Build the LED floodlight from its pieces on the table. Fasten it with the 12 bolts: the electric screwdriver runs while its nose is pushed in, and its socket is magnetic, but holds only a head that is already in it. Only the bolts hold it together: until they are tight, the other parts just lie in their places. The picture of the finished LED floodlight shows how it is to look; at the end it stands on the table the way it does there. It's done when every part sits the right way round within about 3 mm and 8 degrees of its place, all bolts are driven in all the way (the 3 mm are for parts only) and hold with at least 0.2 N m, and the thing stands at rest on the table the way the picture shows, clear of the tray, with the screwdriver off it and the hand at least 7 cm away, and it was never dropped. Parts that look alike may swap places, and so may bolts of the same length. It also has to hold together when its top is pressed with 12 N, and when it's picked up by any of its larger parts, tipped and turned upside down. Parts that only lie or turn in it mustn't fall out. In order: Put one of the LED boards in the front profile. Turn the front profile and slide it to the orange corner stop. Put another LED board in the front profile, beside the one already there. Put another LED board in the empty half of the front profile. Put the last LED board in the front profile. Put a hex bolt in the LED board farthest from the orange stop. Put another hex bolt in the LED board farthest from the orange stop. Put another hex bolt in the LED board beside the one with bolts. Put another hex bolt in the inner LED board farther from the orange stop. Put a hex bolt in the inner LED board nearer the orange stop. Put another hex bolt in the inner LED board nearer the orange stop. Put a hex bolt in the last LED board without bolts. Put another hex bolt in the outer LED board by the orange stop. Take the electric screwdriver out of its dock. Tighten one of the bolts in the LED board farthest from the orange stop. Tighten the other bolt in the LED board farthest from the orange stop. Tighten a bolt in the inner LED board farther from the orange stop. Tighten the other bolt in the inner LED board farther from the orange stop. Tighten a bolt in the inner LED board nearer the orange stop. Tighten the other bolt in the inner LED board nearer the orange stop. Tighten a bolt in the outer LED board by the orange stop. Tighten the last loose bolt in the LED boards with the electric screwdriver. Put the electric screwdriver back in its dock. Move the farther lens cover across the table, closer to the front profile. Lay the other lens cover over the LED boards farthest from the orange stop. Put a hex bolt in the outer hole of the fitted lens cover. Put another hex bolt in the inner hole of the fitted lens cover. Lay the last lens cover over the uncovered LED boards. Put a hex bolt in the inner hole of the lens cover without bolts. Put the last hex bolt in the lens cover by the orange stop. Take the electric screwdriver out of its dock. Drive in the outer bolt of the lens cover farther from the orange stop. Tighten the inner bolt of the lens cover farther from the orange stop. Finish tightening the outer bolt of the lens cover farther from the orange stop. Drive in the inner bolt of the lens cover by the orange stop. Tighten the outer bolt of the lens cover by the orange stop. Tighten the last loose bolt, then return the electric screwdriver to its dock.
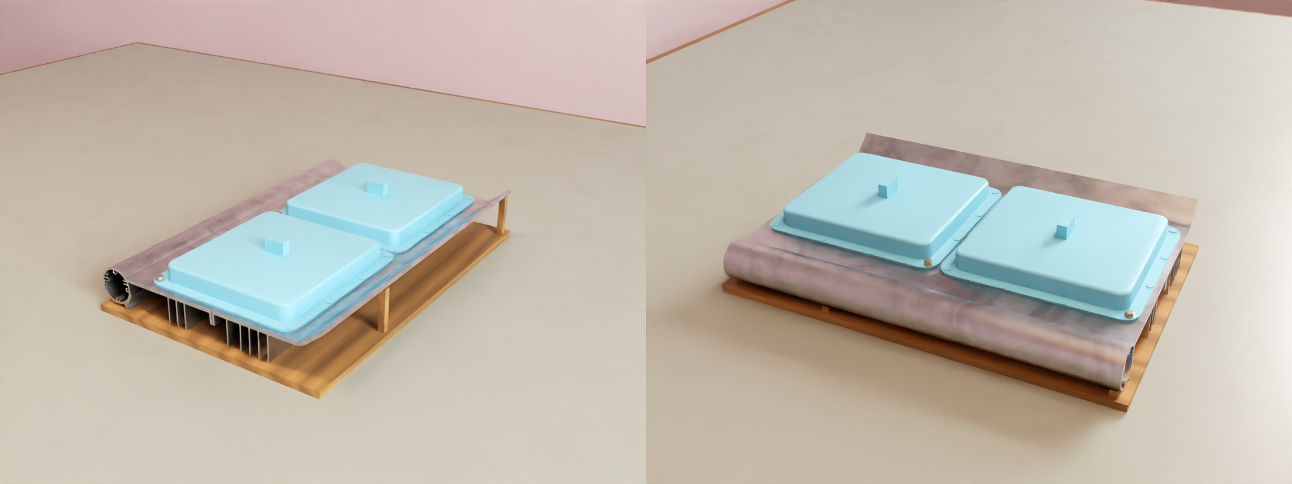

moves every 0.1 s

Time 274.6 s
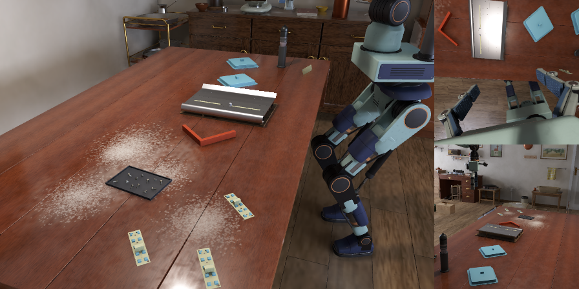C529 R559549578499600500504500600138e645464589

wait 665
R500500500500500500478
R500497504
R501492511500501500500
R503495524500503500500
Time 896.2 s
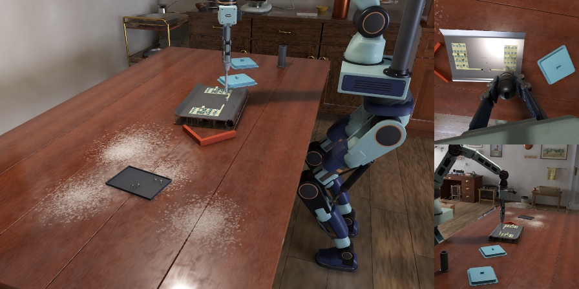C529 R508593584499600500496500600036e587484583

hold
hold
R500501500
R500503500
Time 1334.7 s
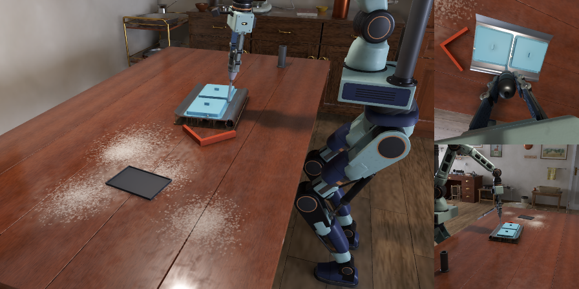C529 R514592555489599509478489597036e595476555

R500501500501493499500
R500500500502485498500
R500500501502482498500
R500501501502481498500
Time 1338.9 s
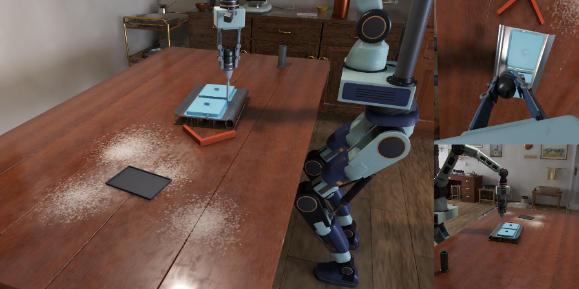C529 R509592558500600501402500481036e586481567

R500501500
hold
hold
hold
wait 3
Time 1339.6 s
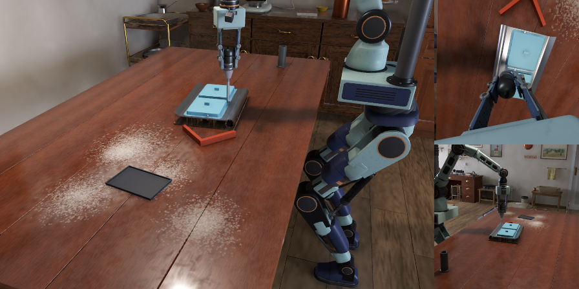C529 R509592558500600501402500479036e586481567

hold
hold
hold
R500497500
R500490500
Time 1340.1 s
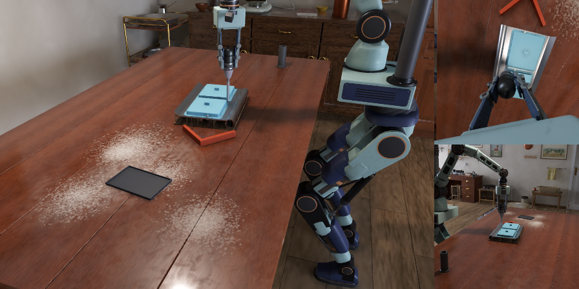C529 R509591559500600501402500479036e587481567

R500483499
R500481499
R499485500500505500500
R499492500500511500500
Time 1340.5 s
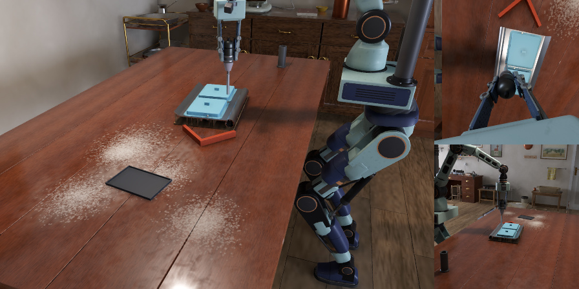C529 R509585558500600501401500484036e589479566

R499497499500519500500
R500499499500527500500
R500499500500531500500
R499499501500532500500
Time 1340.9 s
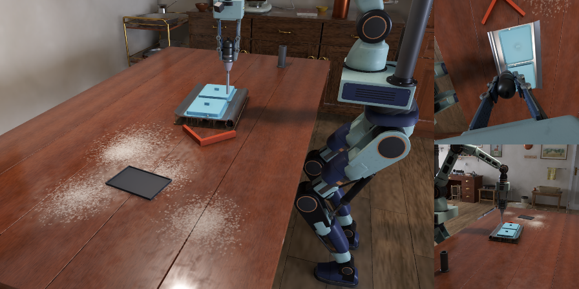C529 R509585558500600501403500525036e589479564

R499500500500533500500
R499501501500533499500
R499501501500532499500
R499500500500533500500
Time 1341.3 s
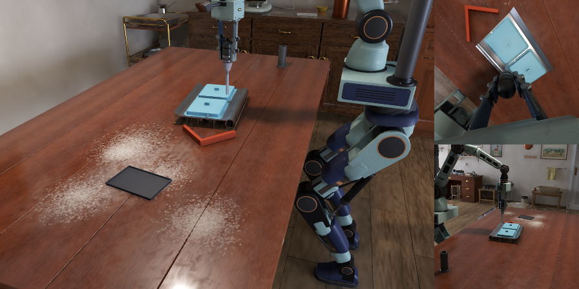C529 R508585559501600501427501568036e588479563

R500500500501533500500
R500500500501534500500
R500501500500533500500
R500501500500532500500
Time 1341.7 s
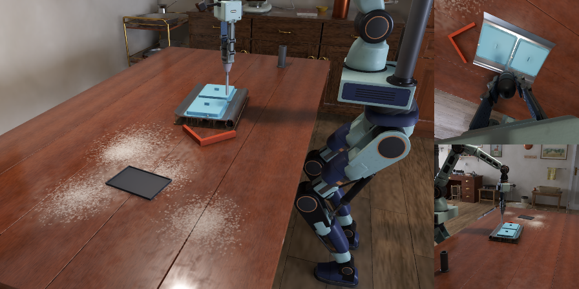C529 R508586559501600501464500593036e587479560

R500501501500531500500
R500502500500527500500
R500503500500519500500
R500504500500511500500
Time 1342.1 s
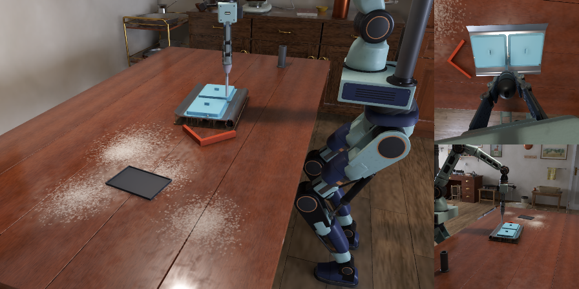C529 R508587559501600500504500600036e587480559

R500504500500505500500
hold
R500499500500500500500
hold
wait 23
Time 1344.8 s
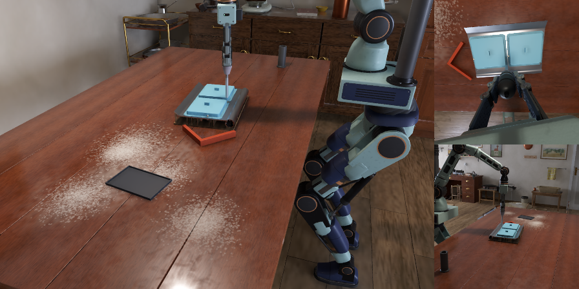C529 R508588559501600500507500600036e586480559

R502500497502500501500
R506501492505500503500
R509502488507500504500
R510502489507500504500
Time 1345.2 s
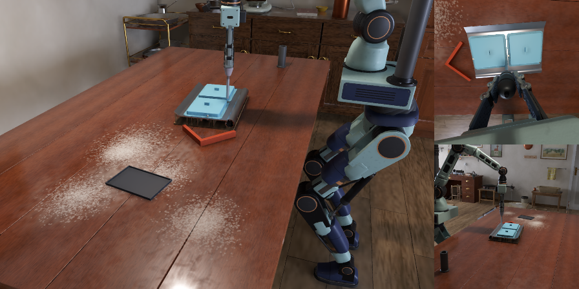C529 R510589556498600506507494600036e589478556

R507503492505500503500
R504504496
R502504499
hold
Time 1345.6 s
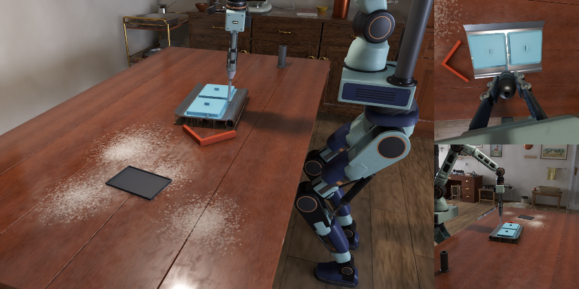C529 R512591554495599511507490599036e591478554

hold
hold
hold
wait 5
R499499500500500501500
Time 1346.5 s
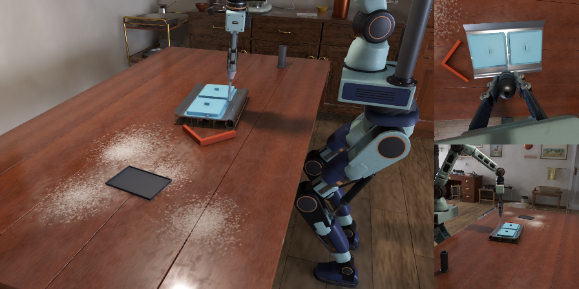C529 R512591554495599511507490599036e591478554

hold
R499499500
hold
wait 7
R500500500
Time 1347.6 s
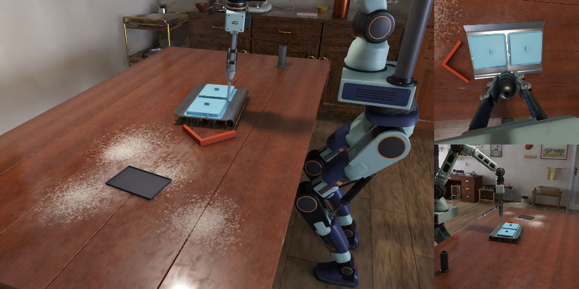C529 R512591554495599511507490599036e591477554

R500501500
R500501500
R500501500
R500501500
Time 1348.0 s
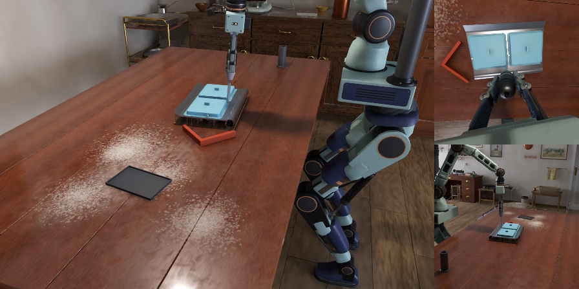C529 R511592554494599511507490599036e591478554

R501501501
R501502501
hold
R500501500
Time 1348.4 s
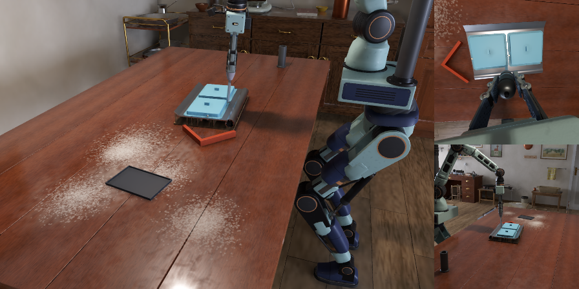C529 R512592554494599511507490599036e591478554

hold
hold
hold
hold
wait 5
